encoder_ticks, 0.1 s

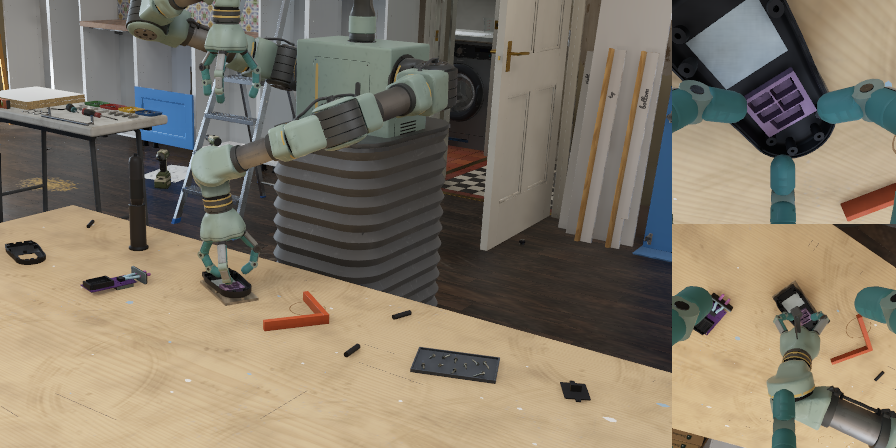R joints 111 31 -73 116 -110 134 132, 365 -119 398, 0 0 -100, 0 100 0, 99, tips 0 -58 146, 50 29 146, -50 29 146. L joints 86 5 -112 75 -111 91 -162, 499 19 40, -11 13 -99, -90 40 15, 50, tips 0 31 134, 29 -17 134, -29 -18 135. Torso joints 355. Base. Camera 1773 1220 689, -77 -57 -29, -60 80 3
3313,2404,1222,3369,794,3578,3551,99,0,-58,146,50,29,146,-50,29,146,3027,2106,770,2901,779,3080,204,50,0,31,134,29,-17,134,-29,-18,135,355,0,0,2048

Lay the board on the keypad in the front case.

3313,2404,1222,3369,794,3578,3551,100,0,-58,146,50,29,146,-50,29,146,3052,2112,775,2919,791,3096,202,60,0,37,139,33,-19,139,-33,-20,139,355,0,0,2048
